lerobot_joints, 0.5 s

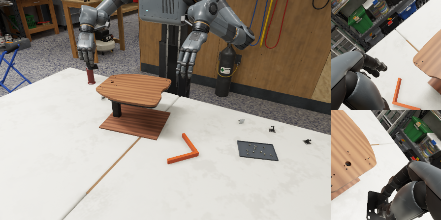R joints 22 46 -32 123 37 -74 27, 542 -136 1003, -1 -1 -100, 89 45 -1, 0, tips 16 37 123, 24 56 125, 6 44 66, -13 42 58. L joints 2 51 0 131 39 -85 31, 511 325 1066, 0 0 -100, -100 0 0, 96, tips 17 13 122, 29 -106 123, 6 -107 125, -18 -107 121. Torso joints 743. Base. Camera 1301 622 1406, -76 -37 -54, -45 89 2
{"right_j1.pos": 21.6, "right_j2.pos": 45.8, "right_j3.pos": -32.3, "right_j4.pos": 122.5, "right_j5.pos": 36.8, "right_j6.pos": -73.6, "right_j7.pos": 26.6, "right_grip.pos": 0, "right_thumb_x.pos": 16.3, "right_thumb_y.pos": 37.3, "right_thumb_z.pos": 123.2, "right_index_x.pos": 24.3, "right_index_y.pos": 55.7, "right_index_z.pos": 124.9, "right_middle_x.pos": 5.6, "right_middle_y.pos": 44.0, "right_middle_z.pos": 65.7, "right_ring_x.pos": -13.5, "right_ring_y.pos": 42.2, "right_ring_z.pos": 58.0, "left_j1.pos": 2.3, "left_j2.pos": 50.9, "left_j3.pos": 0.0, "left_j4.pos": 130.6, "left_j5.pos": 39.5, "left_j6.pos": -84.8, "left_j7.pos": 31.0, "left_grip.pos": 100, "left_thumb_x.pos": 16.8, "left_thumb_y.pos": 12.6, "left_thumb_z.pos": 122.0, "left_index_x.pos": 29.1, "left_index_y.pos": -106.0, "left_index_z.pos": 123.5, "left_middle_x.pos": 5.6, "left_middle_y.pos": -106.9, "left_middle_z.pos": 124.6, "left_ring_x.pos": -18.0, "left_ring_y.pos": -107.0, "left_ring_z.pos": 121.0, "t1.pos": 743.3, "forward.pos": 0.0, "left.pos": 0.0, "turn_left.pos": 0.0}

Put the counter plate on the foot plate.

{"right_j1.pos": 33.3, "right_j2.pos": 41.5, "right_j3.pos": -36.6, "right_j4.pos": 114.6, "right_j5.pos": 51.1, "right_j6.pos": -71.5, "right_j7.pos": 8.6, "right_grip.pos": 0, "right_thumb_x.pos": 17.8, "right_thumb_y.pos": 43.7, "right_thumb_z.pos": 121.6, "right_index_x.pos": 24.2, "right_index_y.pos": 49.5, "right_index_z.pos": 122.8, "right_middle_x.pos": 5.6, "right_middle_y.pos": 44.0, "right_middle_z.pos": 65.6, "right_ring_x.pos": -13.3, "right_ring_y.pos": 41.5, "right_ring_z.pos": 58.0, "left_j1.pos": 2.3, "left_j2.pos": 50.9, "left_j3.pos": 0.0, "left_j4.pos": 130.6, "left_j5.pos": 39.5, "left_j6.pos": -84.8, "left_j7.pos": 31.0, "left_grip.pos": 100, "left_thumb_x.pos": 16.8, "left_thumb_y.pos": 12.6, "left_thumb_z.pos": 122.0, "left_index_x.pos": 29.1, "left_index_y.pos": -106.0, "left_index_z.pos": 123.5, "left_middle_x.pos": 5.6, "left_middle_y.pos": -106.9, "left_middle_z.pos": 124.6, "left_ring_x.pos": -18.0, "left_ring_y.pos": -107.0, "left_ring_z.pos": 121.0, "t1.pos": 743.3, "forward.pos": 0.0, "left.pos": 0.0, "turn_left.pos": 0.0}
